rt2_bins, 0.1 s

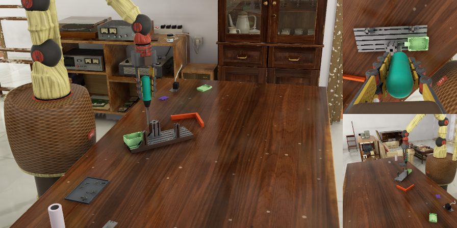R 491 -22 232, 0 1 -100, -76 -65 0, 36. Base. Camera 1052 -1520 809, -27 88 -39, 96 27 -4

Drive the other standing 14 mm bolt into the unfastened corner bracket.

0 137 129 133 128 130 128 255 128 128 128
